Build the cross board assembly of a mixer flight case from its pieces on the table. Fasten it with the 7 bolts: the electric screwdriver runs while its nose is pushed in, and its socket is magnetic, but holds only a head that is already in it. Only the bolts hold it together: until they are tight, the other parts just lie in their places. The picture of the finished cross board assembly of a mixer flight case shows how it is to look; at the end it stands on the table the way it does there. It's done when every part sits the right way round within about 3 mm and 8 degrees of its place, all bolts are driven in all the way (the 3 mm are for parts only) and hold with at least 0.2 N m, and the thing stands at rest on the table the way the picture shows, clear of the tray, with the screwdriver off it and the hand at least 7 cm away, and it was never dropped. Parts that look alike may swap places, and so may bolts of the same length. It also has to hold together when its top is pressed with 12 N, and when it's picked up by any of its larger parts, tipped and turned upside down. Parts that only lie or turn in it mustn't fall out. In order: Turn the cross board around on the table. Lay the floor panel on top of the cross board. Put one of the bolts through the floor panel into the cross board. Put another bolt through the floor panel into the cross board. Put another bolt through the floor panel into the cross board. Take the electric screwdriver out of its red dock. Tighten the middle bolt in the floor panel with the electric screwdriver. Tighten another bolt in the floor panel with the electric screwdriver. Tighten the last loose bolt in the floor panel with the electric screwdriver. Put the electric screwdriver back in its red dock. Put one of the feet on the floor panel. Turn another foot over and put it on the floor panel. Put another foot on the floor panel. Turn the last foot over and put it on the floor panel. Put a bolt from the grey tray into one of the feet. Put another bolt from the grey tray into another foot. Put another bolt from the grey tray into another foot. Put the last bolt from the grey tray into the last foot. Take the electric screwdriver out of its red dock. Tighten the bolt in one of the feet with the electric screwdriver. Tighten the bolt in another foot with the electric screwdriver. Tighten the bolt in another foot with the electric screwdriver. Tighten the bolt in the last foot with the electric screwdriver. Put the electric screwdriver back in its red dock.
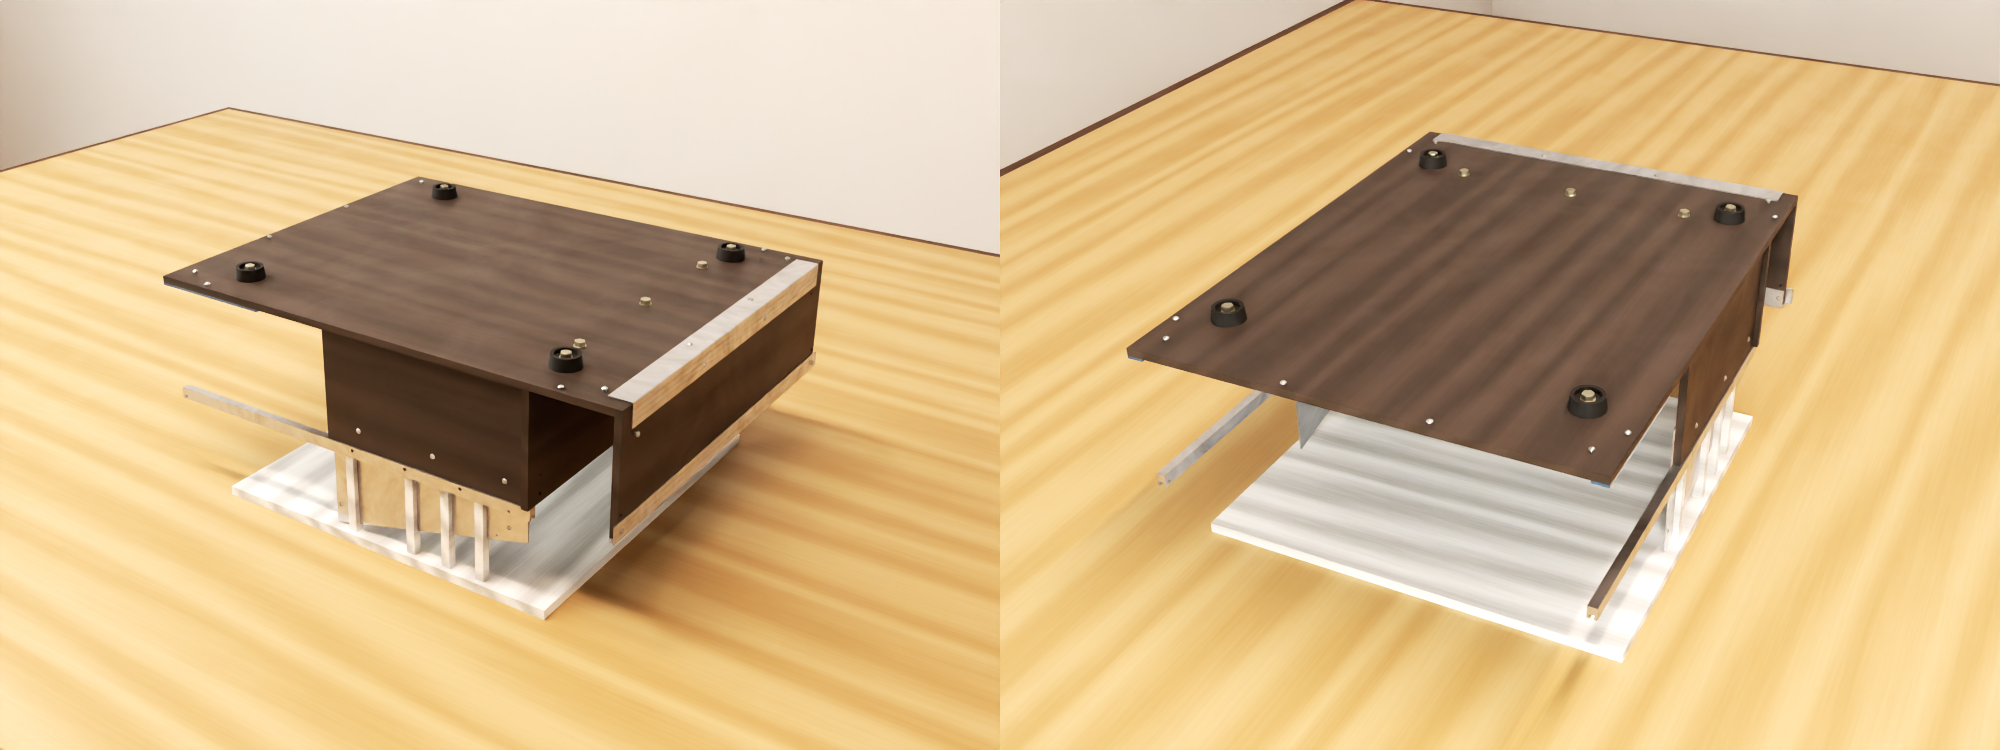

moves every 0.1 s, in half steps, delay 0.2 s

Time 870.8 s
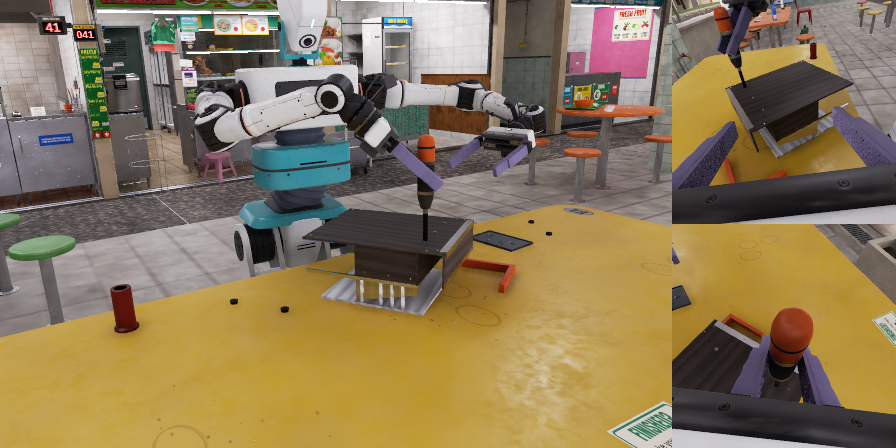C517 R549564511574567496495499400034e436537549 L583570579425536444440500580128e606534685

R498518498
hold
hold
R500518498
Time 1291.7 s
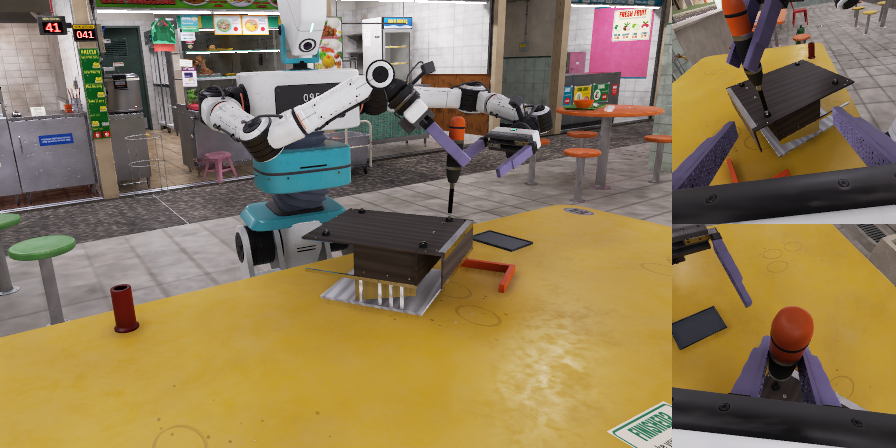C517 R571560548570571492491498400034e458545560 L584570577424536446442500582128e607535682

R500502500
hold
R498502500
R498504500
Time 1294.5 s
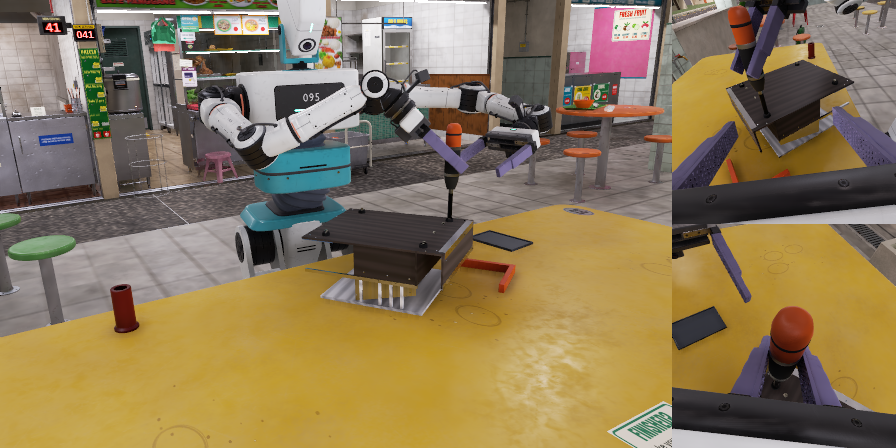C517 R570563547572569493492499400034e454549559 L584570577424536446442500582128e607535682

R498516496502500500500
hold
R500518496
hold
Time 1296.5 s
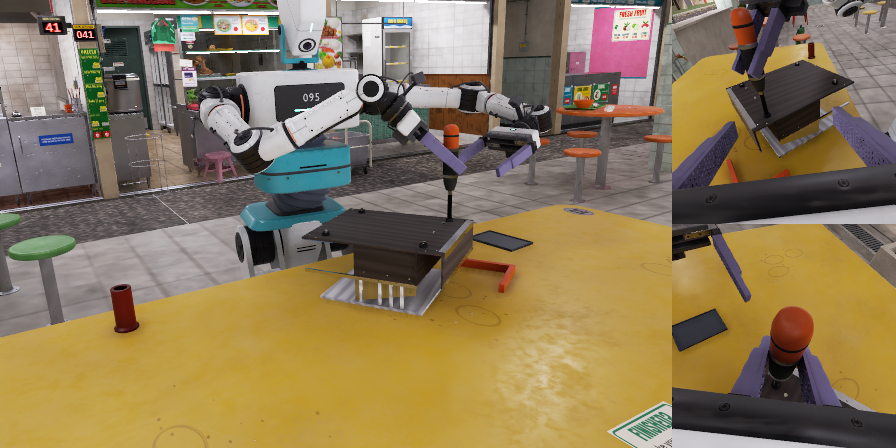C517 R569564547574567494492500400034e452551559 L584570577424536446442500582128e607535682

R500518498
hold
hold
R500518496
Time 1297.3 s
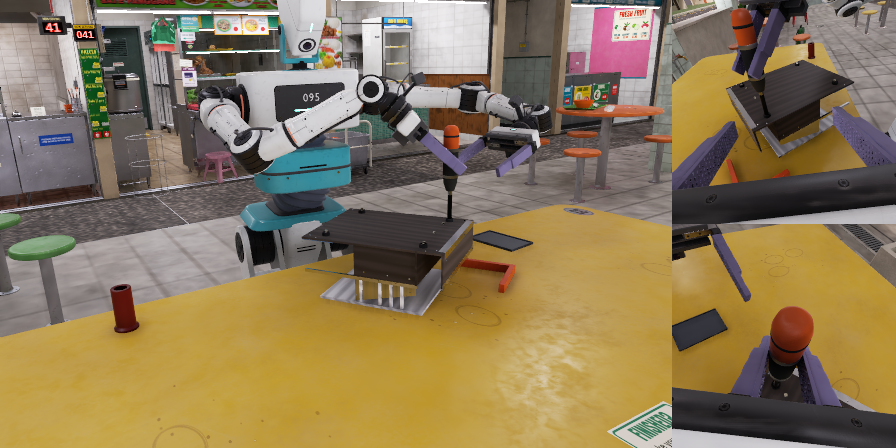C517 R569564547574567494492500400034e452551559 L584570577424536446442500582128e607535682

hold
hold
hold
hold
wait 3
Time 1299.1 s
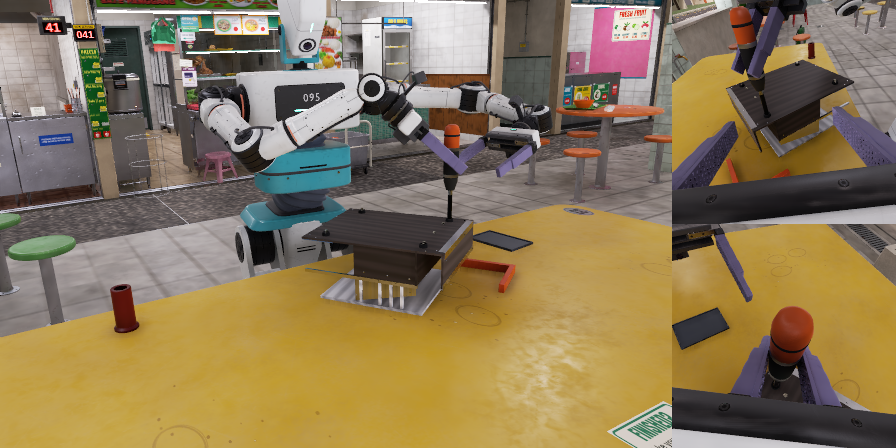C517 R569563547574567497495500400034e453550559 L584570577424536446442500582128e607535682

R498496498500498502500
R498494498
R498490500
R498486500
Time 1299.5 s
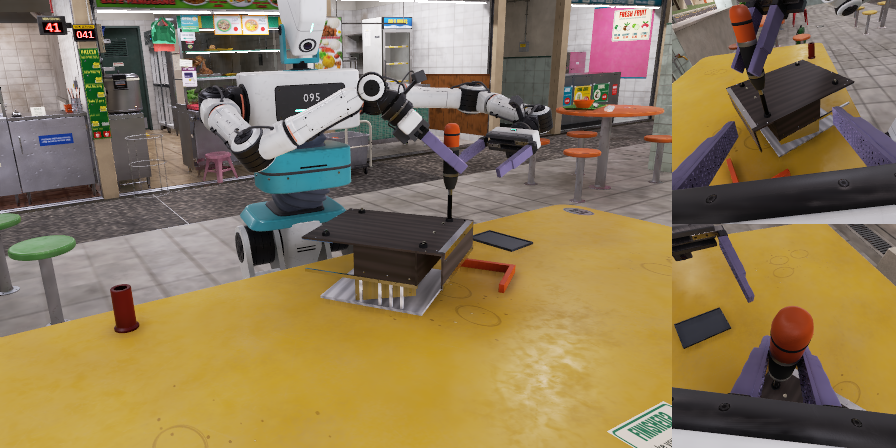C517 R569563547574567498496501400034e453550558 L584570577424536446442500582128e607535682

hold
hold
R500496502
hold
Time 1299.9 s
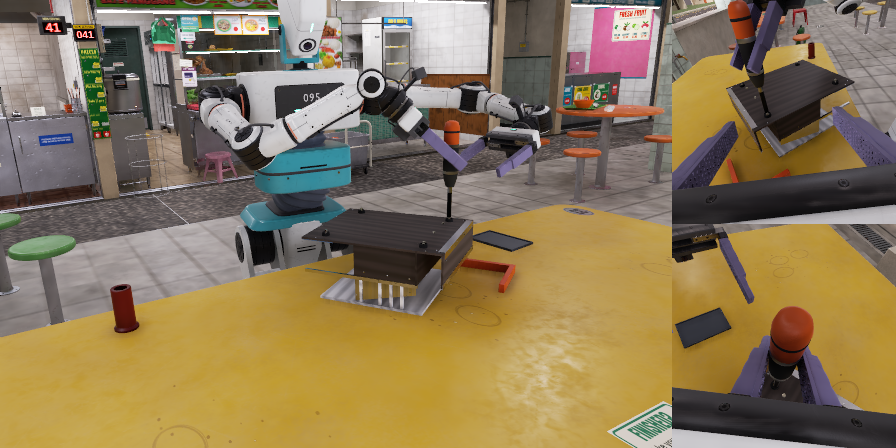C517 R569561547574568498496501400034e453549558 L584570577424536446442500582128e607535682

hold
hold
hold
hold
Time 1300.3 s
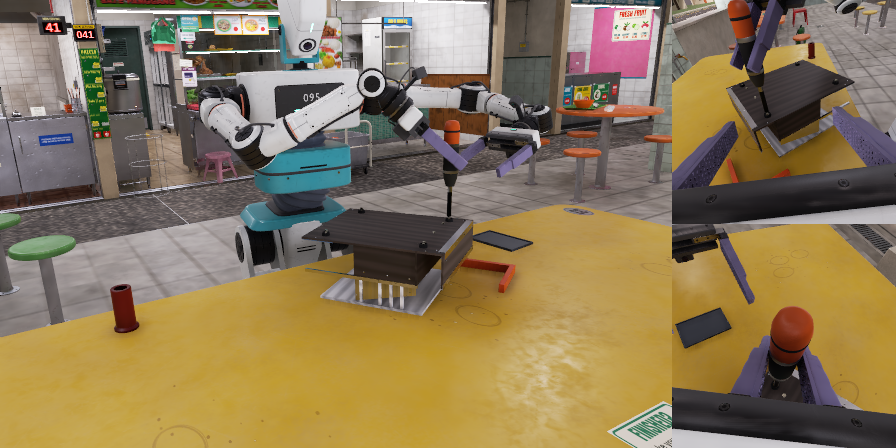C517 R569561547574568498496501400034e453548558 L584570577424536446442500582128e607535682

hold
hold
hold
hold
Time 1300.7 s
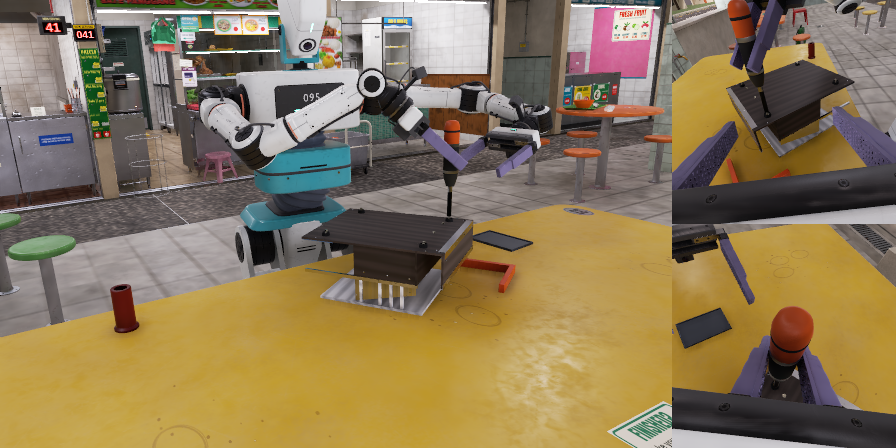C517 R569561547574568498496501400034e453548558 L584570577424536446442500582128e607535682

hold
hold
hold
hold
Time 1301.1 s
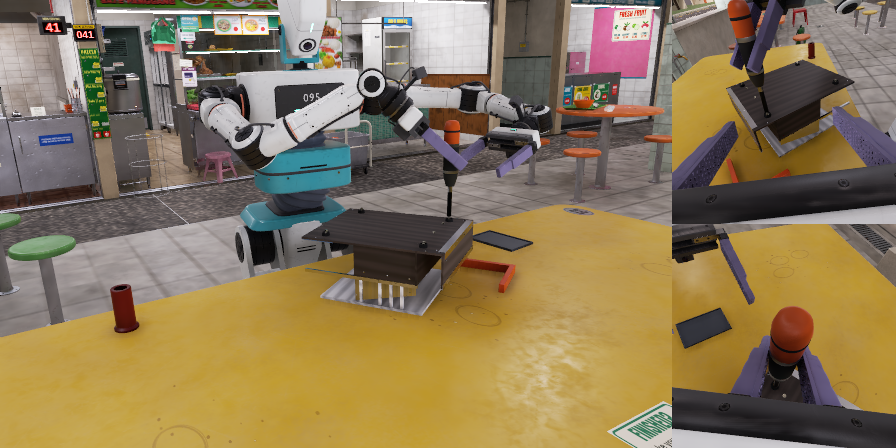C517 R569561547574568498496501400034e453548558 L584570577424536446442500582128e607535682

hold
hold
hold
hold
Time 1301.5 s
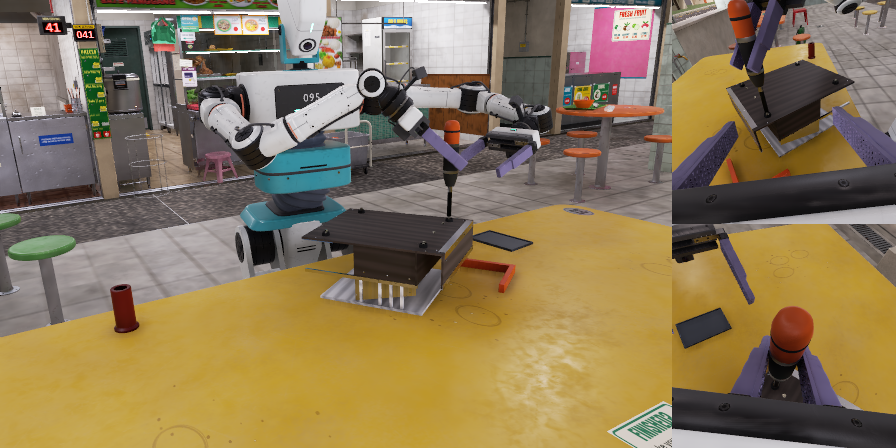C517 R569561547574568498496501400034e453548558 L584570577424536446442500582128e607535682

hold
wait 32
R498492500
R494482503
R475476513
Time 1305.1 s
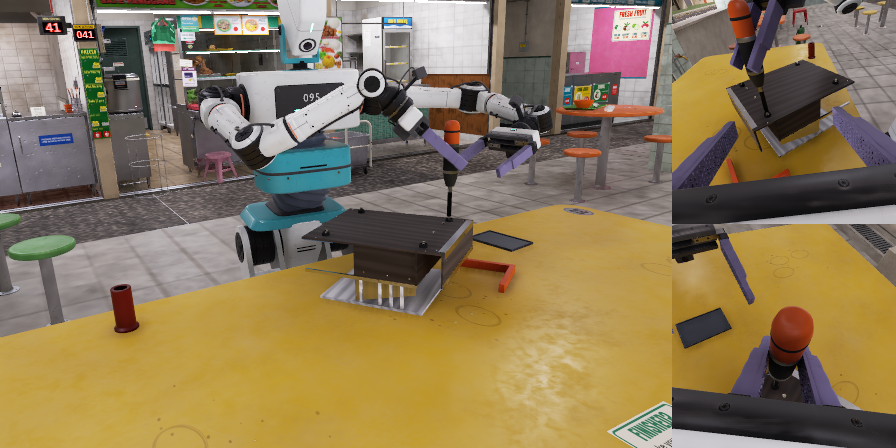C517 R569561547574568498496501400034e453549558 L584570577424536446442500582128e607535682

R451480528
R428486541500502500500
R413492547
R407496549502502502500
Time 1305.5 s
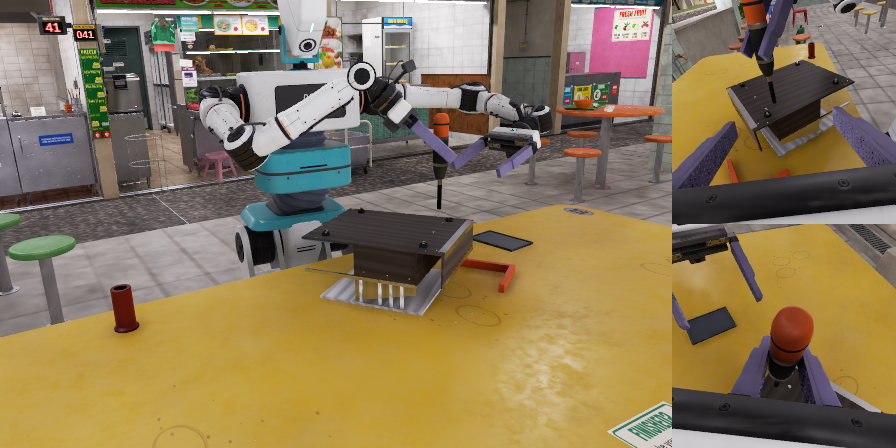C517 R562557551574567497496500400034e449549557 L584570577424536446442500582128e607535682

R405496548502502502500
R407496547500502502500
R413496547500502502500e445518496
R426496541
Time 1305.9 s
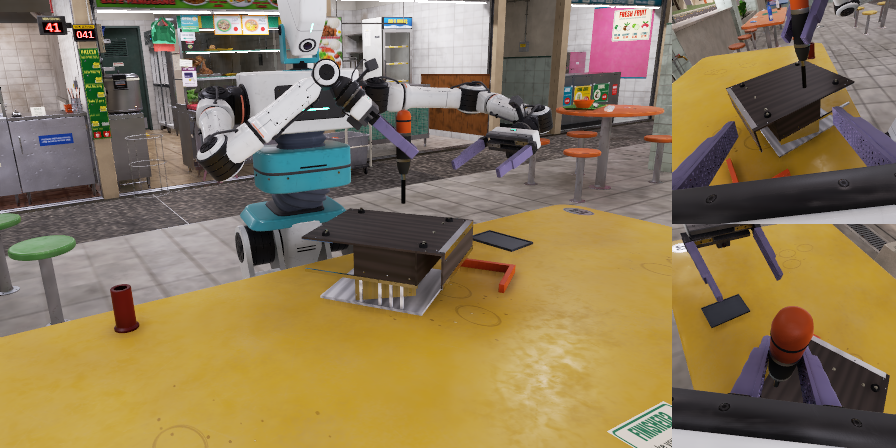C517 R542556561574567495494500400034e434553553 L584570577424536446442500582128e607535682

R441500533502502502500
R456500521
R469500514
R479498511
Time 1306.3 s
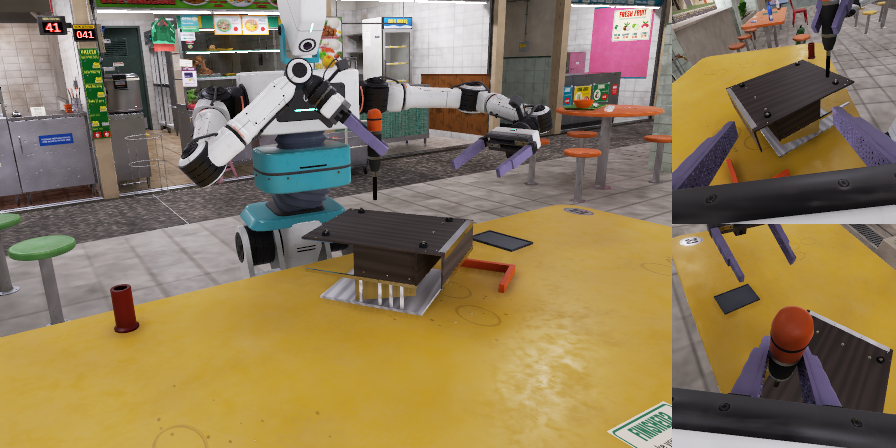C517 R527556570574567494492500400034e424556553 L584570577424536446442500582128e607535682

R487496508
R491498505
R493498505
hold
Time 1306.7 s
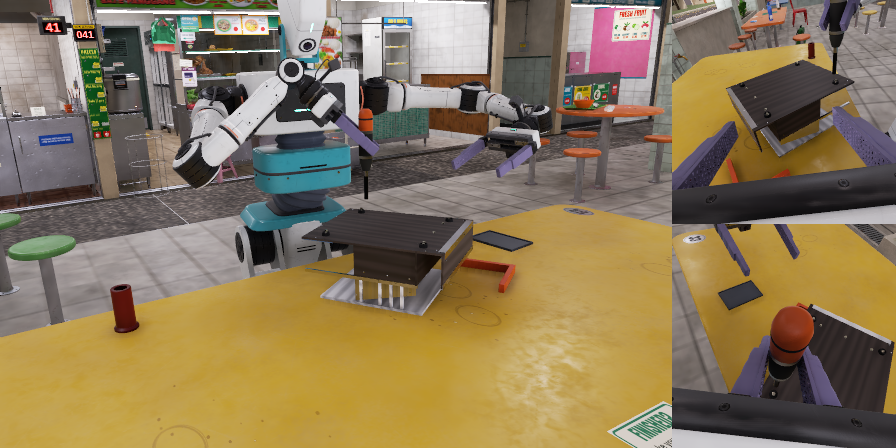C517 R523555571573568495492501400034e420557553 L584570577424536446442500582128e607535682

hold
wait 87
R498498500
R490504501500502496500
R484510500499502494500
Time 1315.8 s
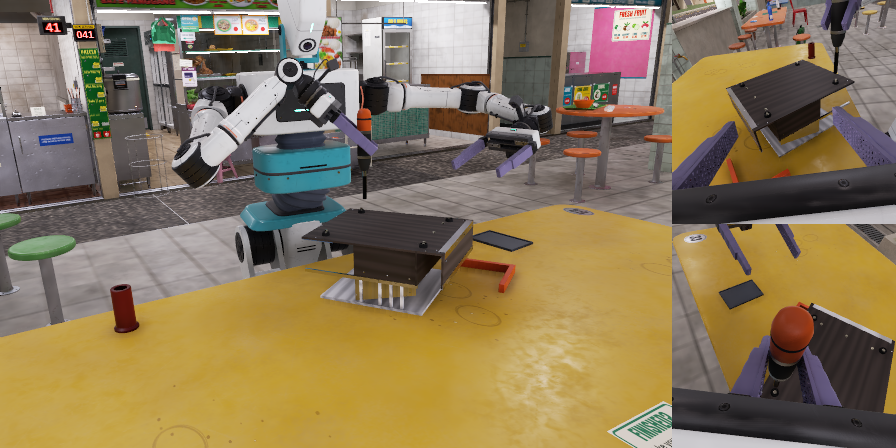C517 R523556572573568495492501400034e420557553 L584570577424536446442500582128e607535682

R482512500499500494500
R482512500499498494500
R488510499
R494510501
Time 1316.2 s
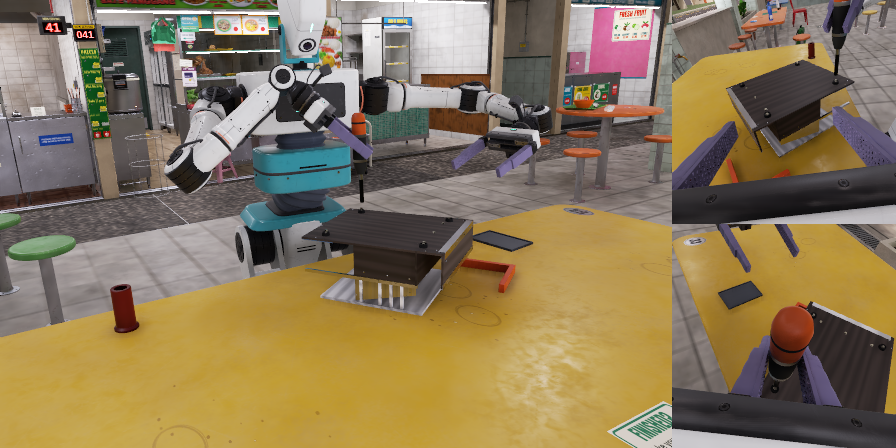C517 R519558572576565494492500400034e415560554 L584570577424536446442500582128e607535682

R500508500
R500508500
hold
R498502502
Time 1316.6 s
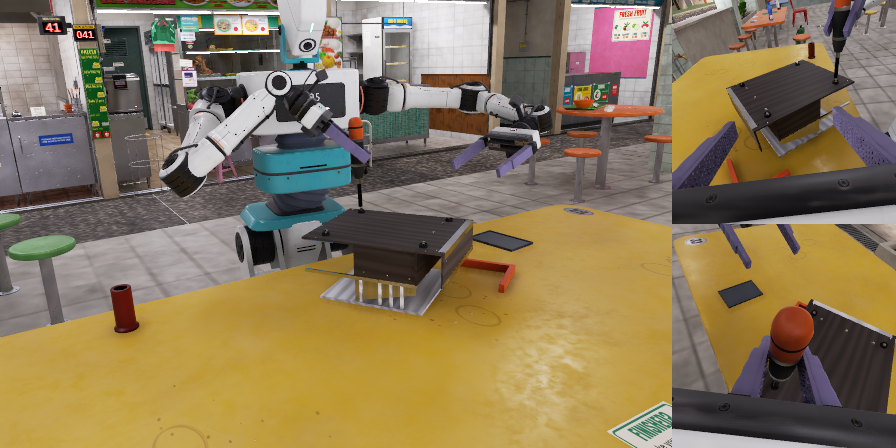C517 R518560572577564494492500400034e411563555 L584570577424536446442500582128e607535682

R500502502
R500502500
R500502500
R500504500
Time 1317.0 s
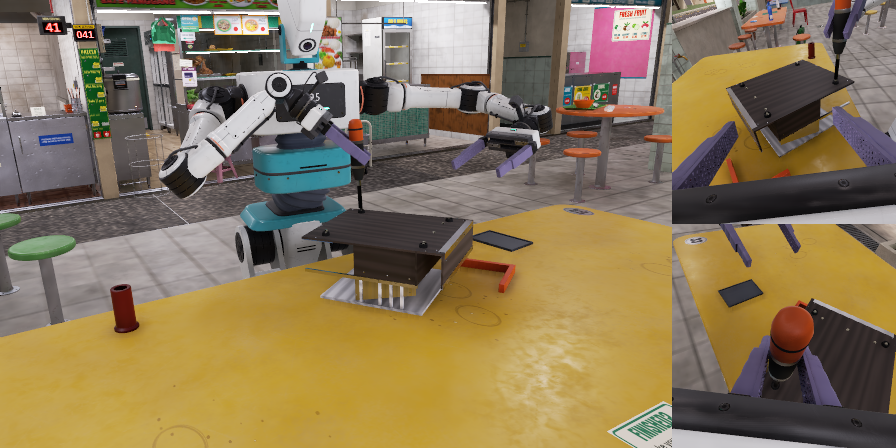C517 R518561572577564494492501400034e411563556 L584570577424536446442500582128e607535682

hold
hold
hold
hold
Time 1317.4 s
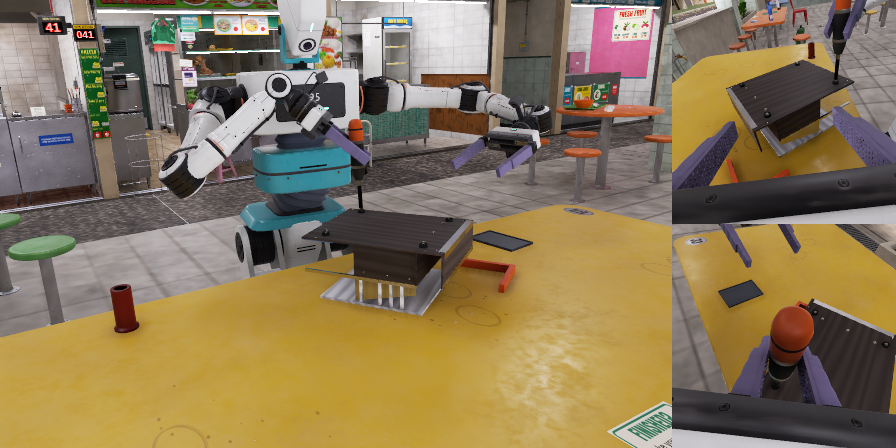C517 R518561572577564494492501400034e411563556 L584570577424536446442500582128e607535682

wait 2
R500508500
R500510500
R498510500
R498512498
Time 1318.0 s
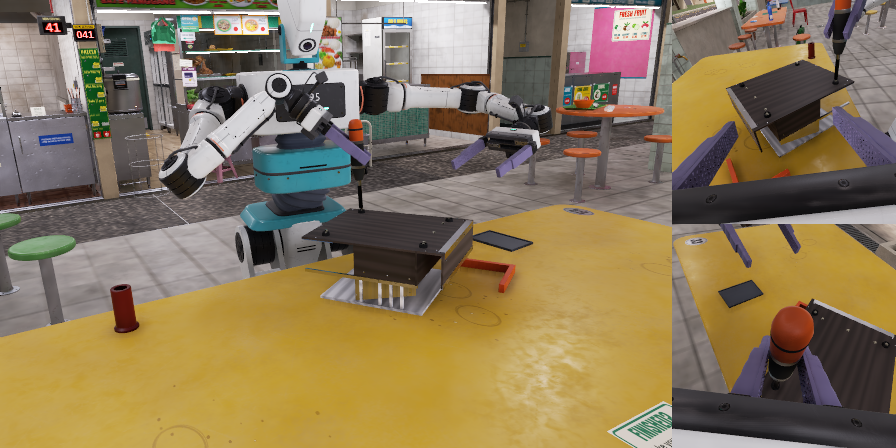C517 R519561572577564494492501400034e411564556 L584570577424536446442500582128e607535682

R500512498
R500512498500502502500
hold
R498510500
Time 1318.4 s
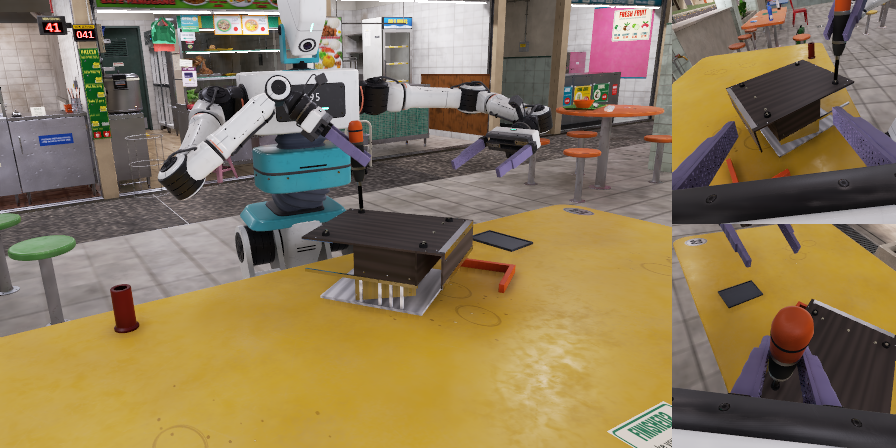C517 R518562572577563494492501400034e410564556 L584570577424536446442500582128e607535682

R500512500
R502514500500500504500
R502512498501500506500
R502512500
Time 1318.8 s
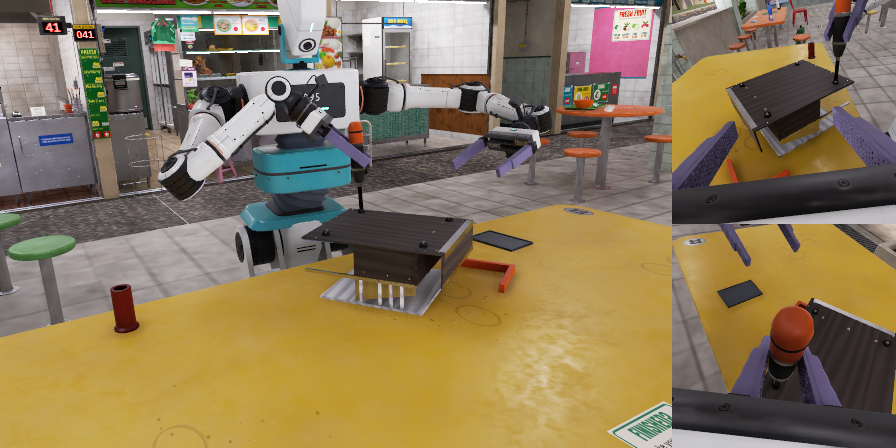C517 R519563572577563494491501400034e410565557 L584570577424536446442500582128e607535682

R502514500501500506500
R502514500
R502514500501500506500
R502514500
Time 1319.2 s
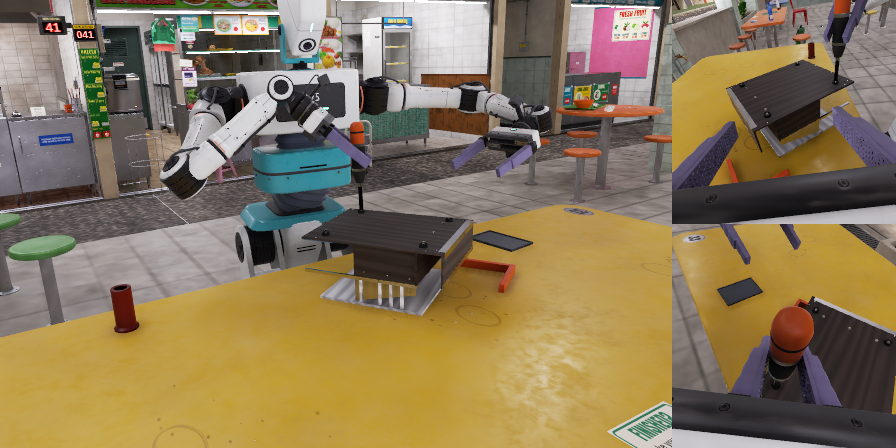C517 R519563572576565494491501400034e412564556 L584570577424536446442500582128e607535682

R504514500501500506500
hold
hold
hold
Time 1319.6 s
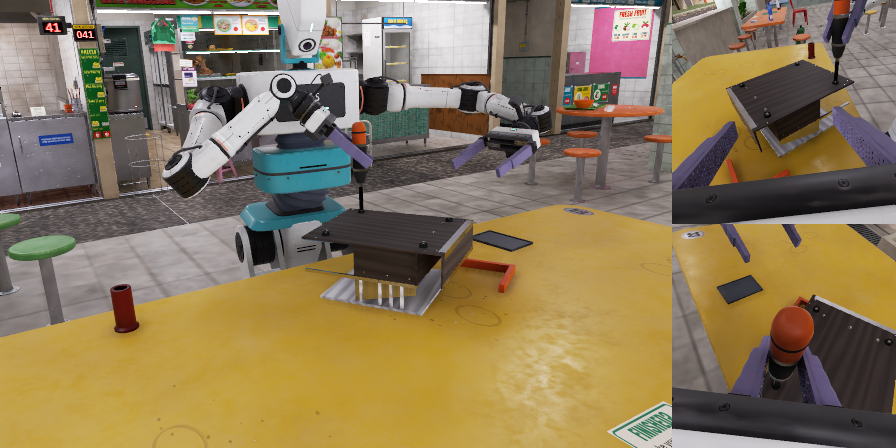C517 R520563572575566494491501400034e414563555 L584570577424536446442500582128e607535682

R500514500
hold
hold
hold
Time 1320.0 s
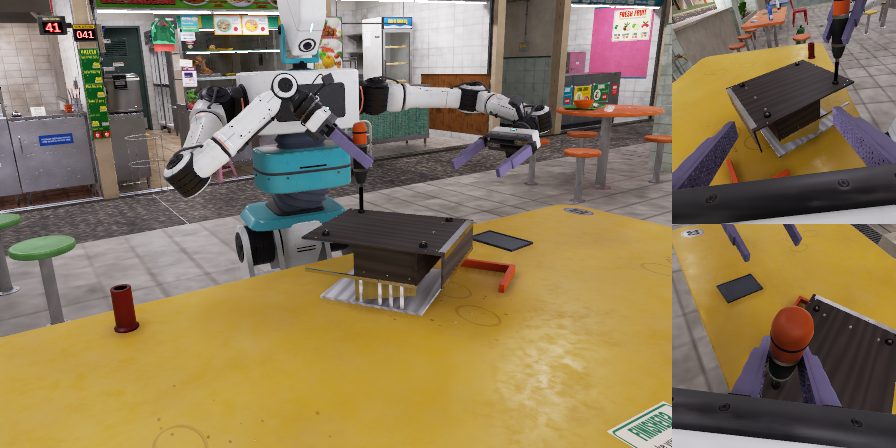C517 R520563572574567494491500400034e414563555 L584570577424536446442500582128e607535682

hold
hold
hold
hold
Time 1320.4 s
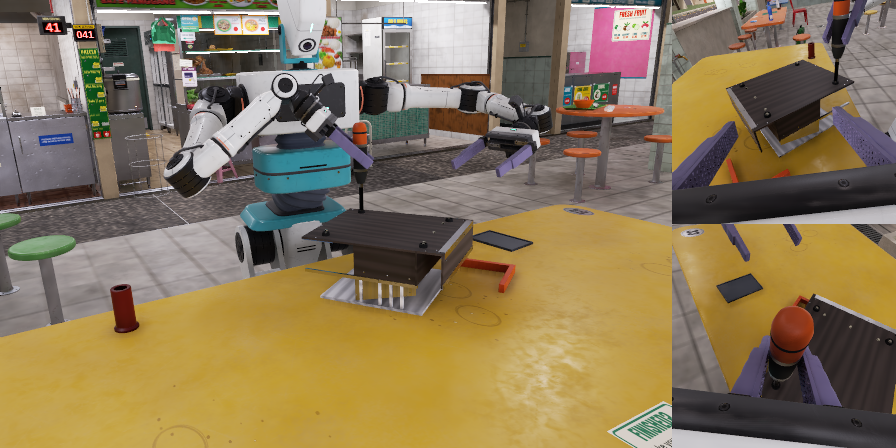C517 R520563572574567494491500400034e414563555 L584570577424536446442500582128e607535682

R500514500
hold
hold
hold
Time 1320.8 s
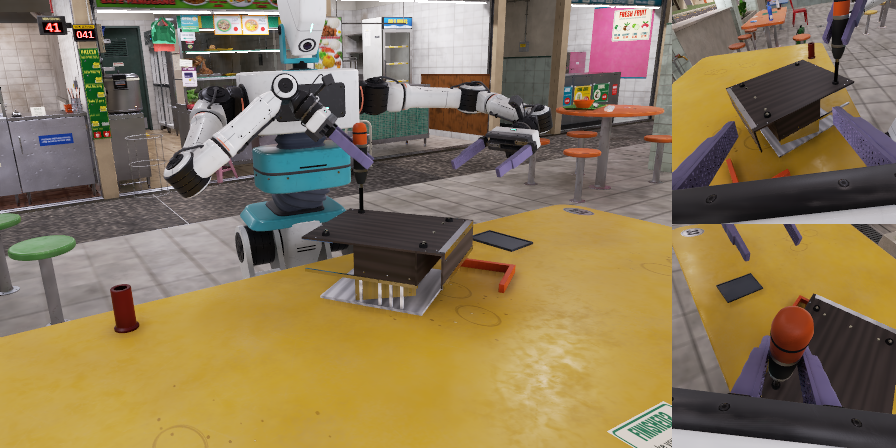C517 R520564572574567494491500400034e414563555 L584570577424536446442500582128e607535682

hold
hold
hold
R500514500
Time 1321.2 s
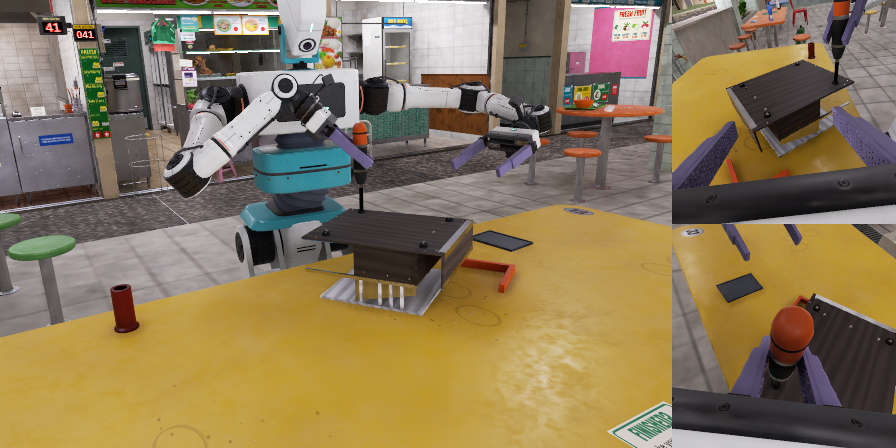C517 R520564572574567494491500400034e414563555 L584570577424536446442500582128e607535682

hold
hold
hold
hold
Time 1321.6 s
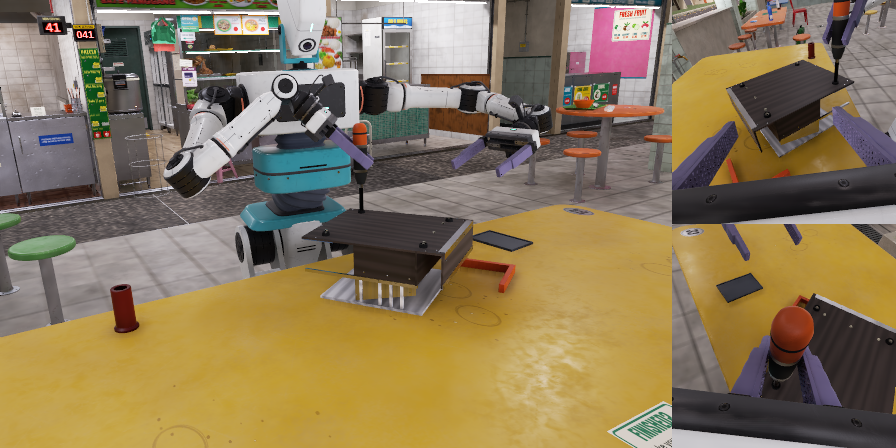C517 R520564572574567494491500400034e414563555 L584570577424536446442500582128e607535682

hold
hold
R500514500
hold
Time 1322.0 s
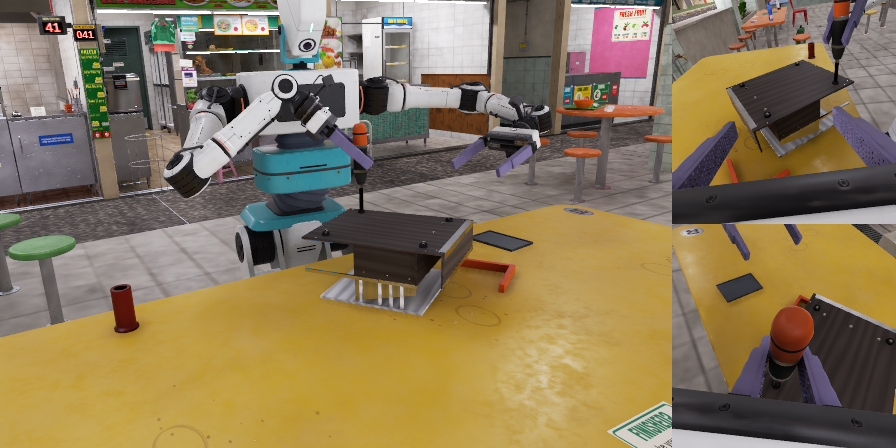C517 R520564572574567494491500400034e414563555 L584570577424536446442500582128e607535682

hold
hold
hold
hold
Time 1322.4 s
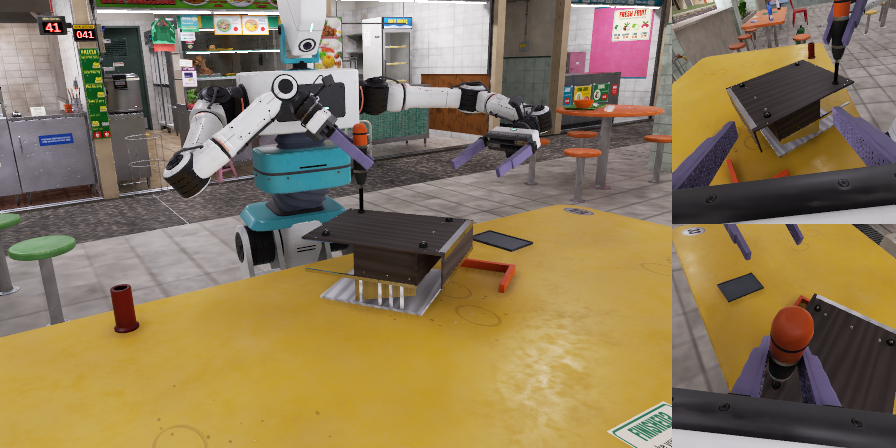C517 R520564572574567494492500400034e414563556 L584570577424536446442500582128e607535682

hold
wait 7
Re487486495
hold
R500508500500498502500
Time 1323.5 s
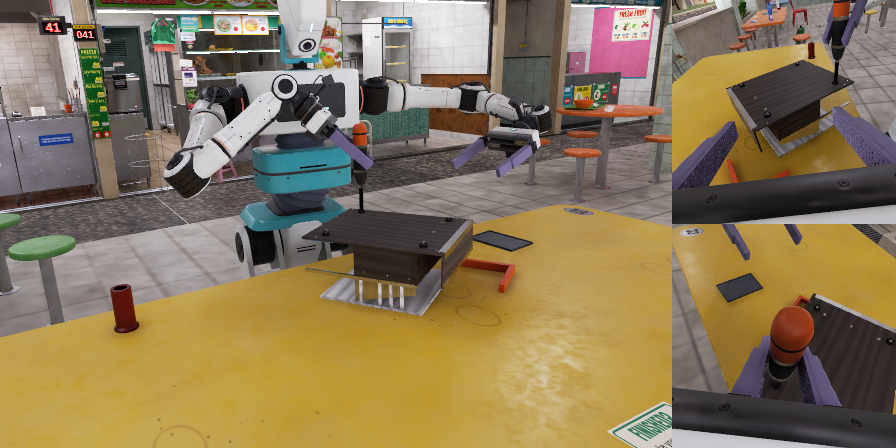C517 R520564572574567494491500400034e414563556 L584570577424536446442500582128e607535682

R500502500500494502500
R500498500500494502500
R500496500500496502500
R500496500
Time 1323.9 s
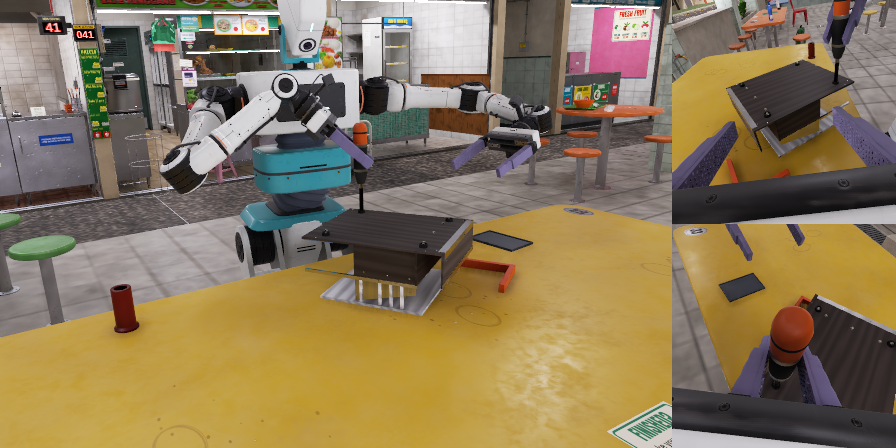C517 R520563572574567496494500400034e412560554 L584570577424536446442500582128e607535682

R500494500500498502500
R498490500
R498486500
R500488502500498500500
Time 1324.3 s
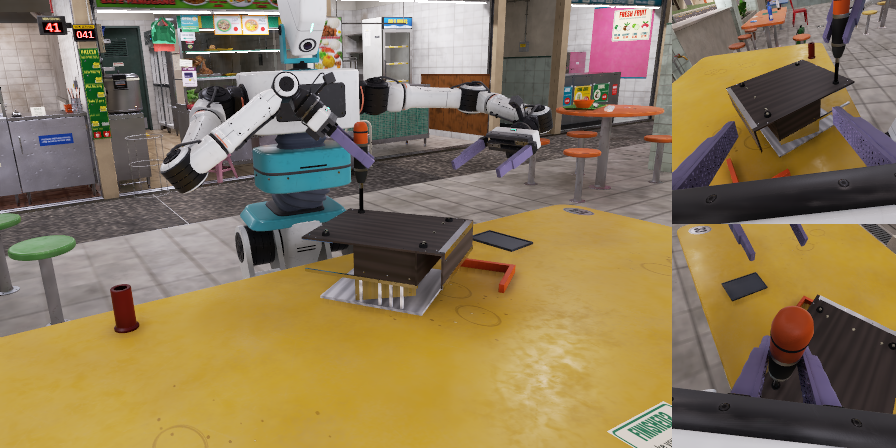C517 R520563572573568498496501400034e413560554 L584570577424536446442500582128e607535682

R500494502
R500496500
hold
hold
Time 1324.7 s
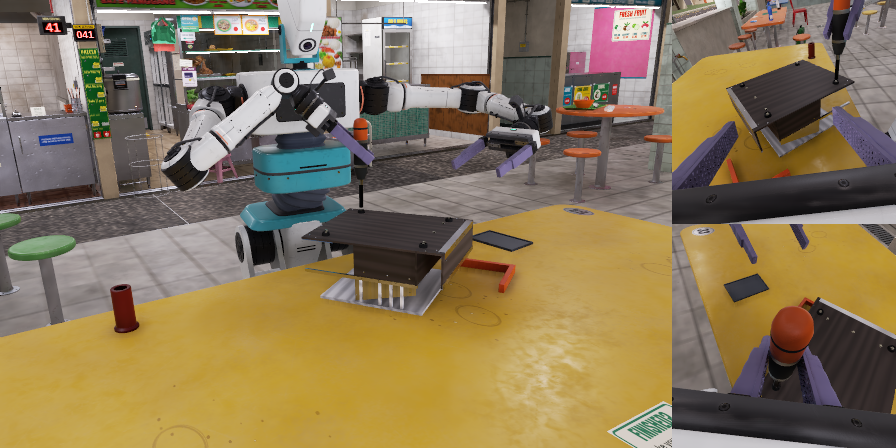C517 R520561572573568498497501400034e413558554 L584570577424536446442500582128e607535682

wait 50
R498494500
R498486498
R493478489
R482478464
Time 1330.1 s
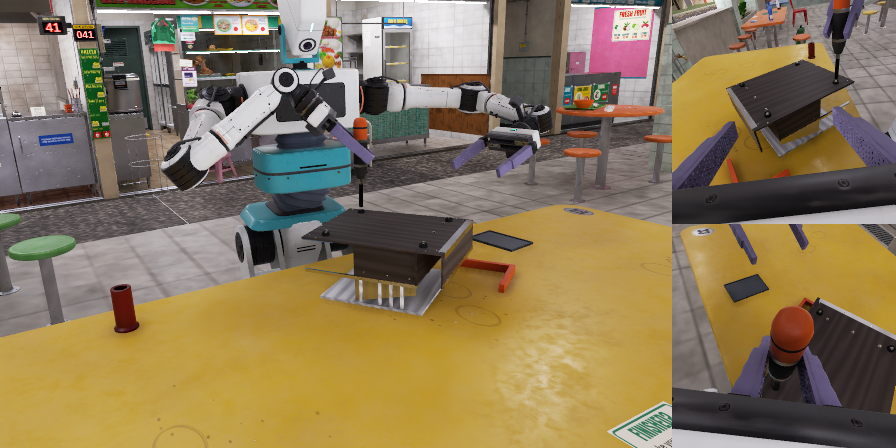C517 R520560572573568498497501400034e414558554 L584570577424536446442500582128e607535682

R471484439500502500500
R463492422500504498500
R458496414
R457494408498504500500
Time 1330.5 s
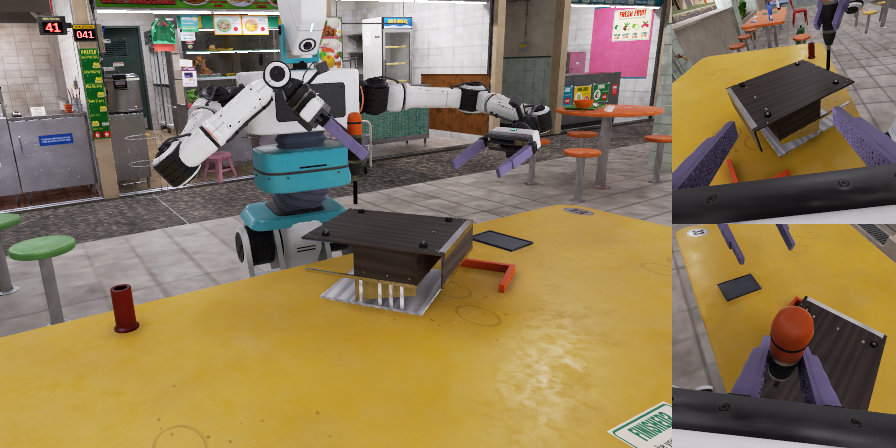C517 R516557563574568498496501400034e409556553 L584570577424536446442500582128e607535682

R459494408
R462498418500504500500
R468498431500504500500
R476496447
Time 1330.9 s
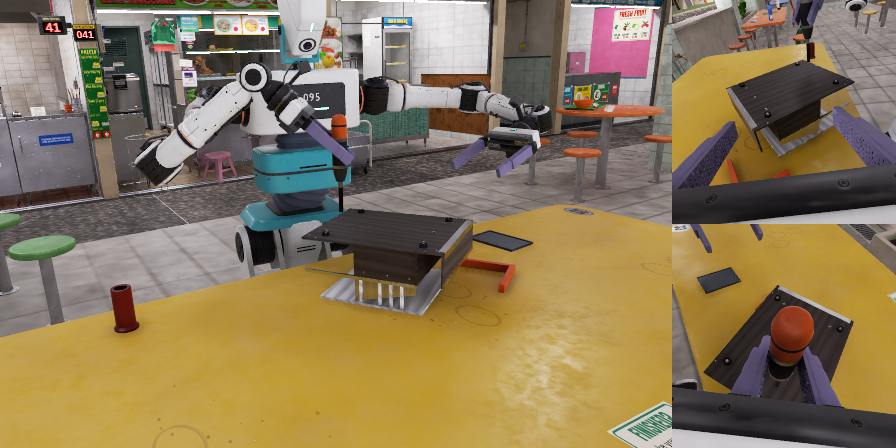C517 R507556543574568496494500400034e399555555 L584570577424536446442500582128e607535682

R483494460
R489496473500502500500
R492496481
R492496487
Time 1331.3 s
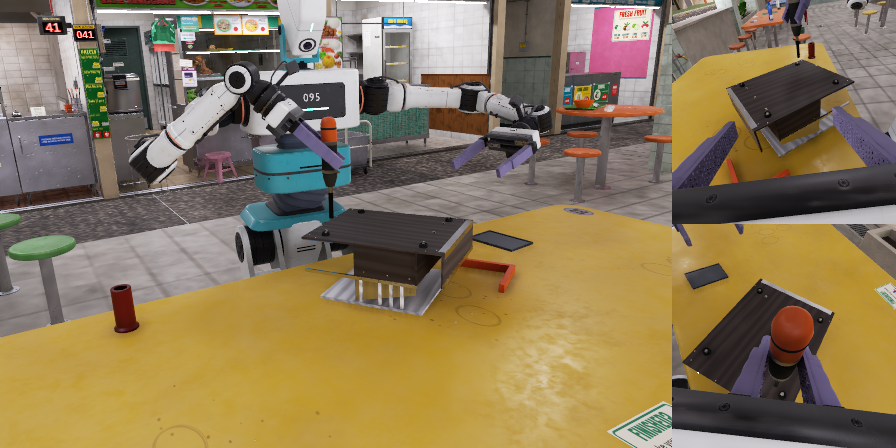C517 R502556532574567495492500400034e395554556 L584570577424536446442500582128e607535682

R495496489
R497498492
hold
hold
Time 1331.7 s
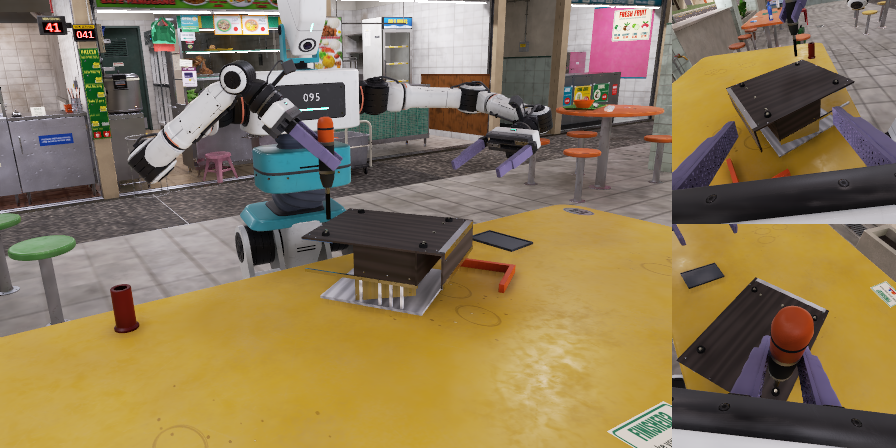C517 R500555529574567494492500400034e395554556 L584570577424536446442500582128e607535682

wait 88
R500504502496500504500
R505512505495500511500
R507516509493500513500
R507516511493500513500
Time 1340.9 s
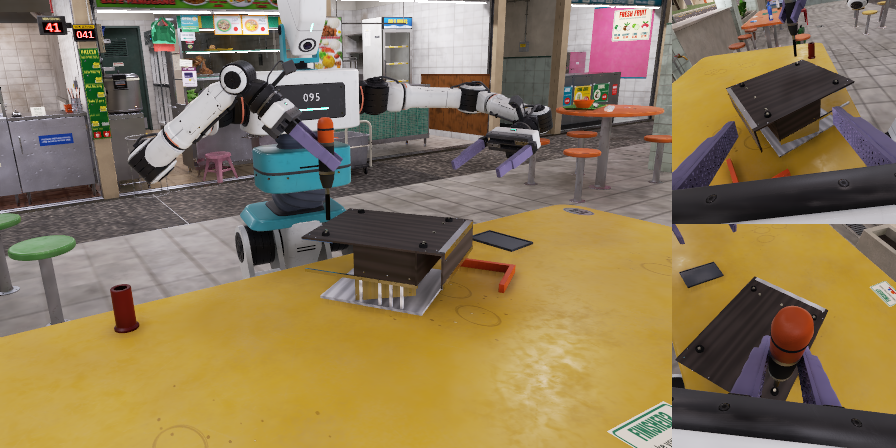C517 R500556529573568494492499400034e395554556 L584570577424536446442500582128e607535682

R503512508495500509500
R500510502
R498510500
R498508500
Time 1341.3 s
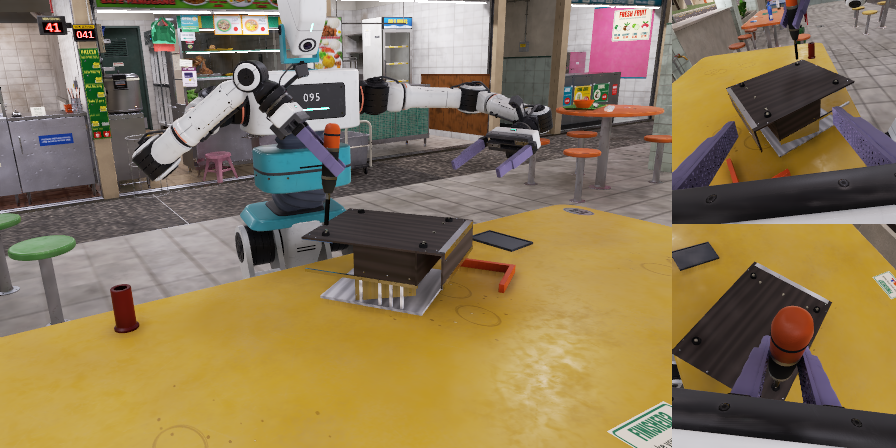C517 R502560531566574490492494400034e398552554 L584570577424536446442500582128e607535682

R498504500
R498504500
hold
R500502500
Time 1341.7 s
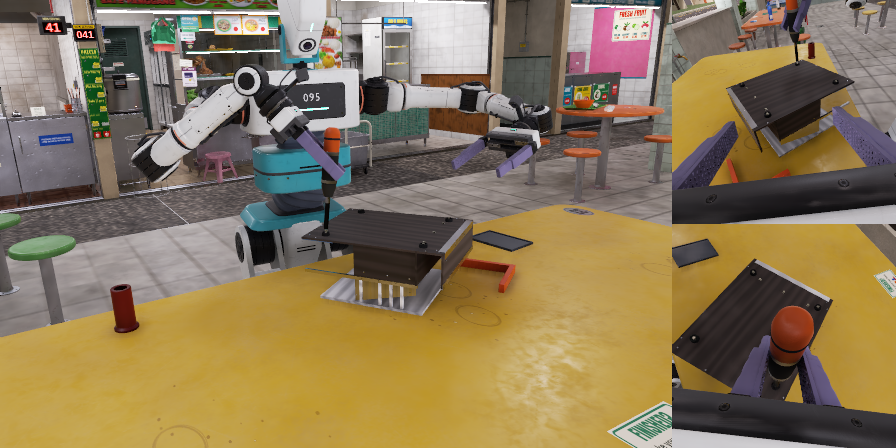C517 R502562531566574490492494400034e397553555 L584570577424536446442500582128e607535682

hold
R498504500
hold
hold
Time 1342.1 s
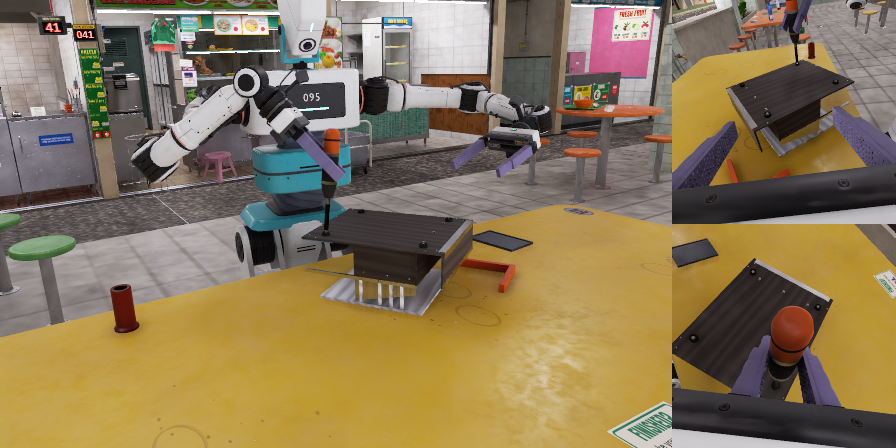C517 R502562531567574490492494401034e397554555 L584570577424536446442500582128e607535682

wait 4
R498506500
R498510500
R498512500
hold
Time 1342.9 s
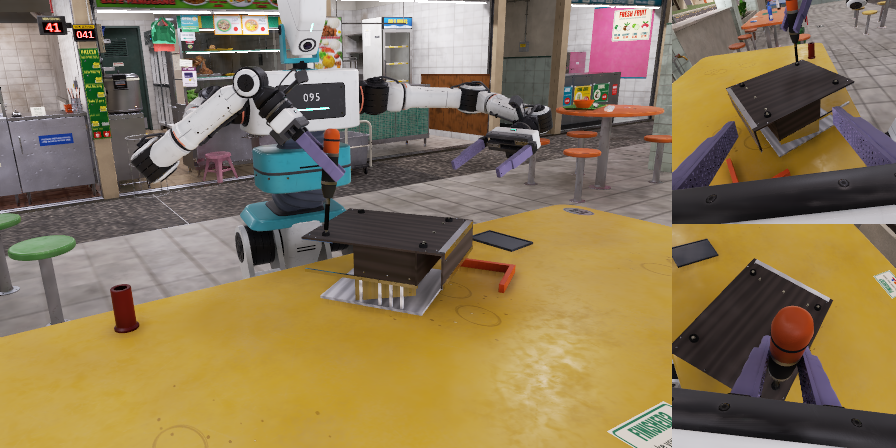C517 R502562531567574490492494401034e397554555 L584570577424536446442500582128e607535682

R500512498
R498514500
hold
R498512502
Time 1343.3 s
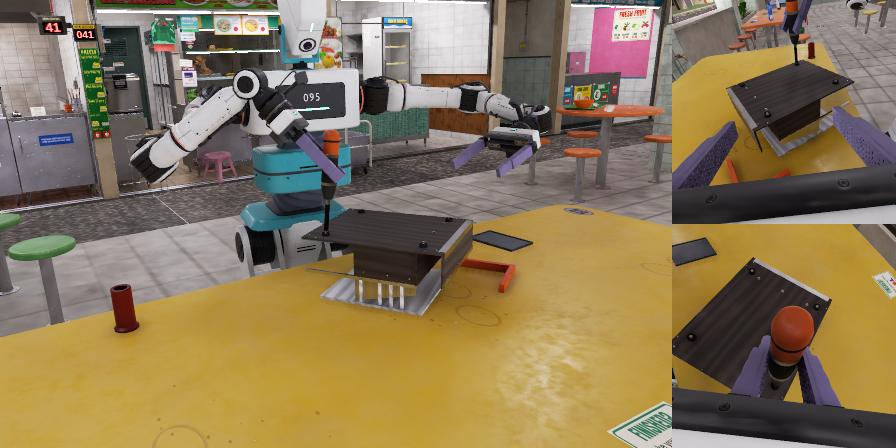C517 R502563531567574489492493401034e396554555 L584570577424536446442500582128e607535682

R498514500
R496514500506500499500
R494512499506500497500
R492512499505500495500
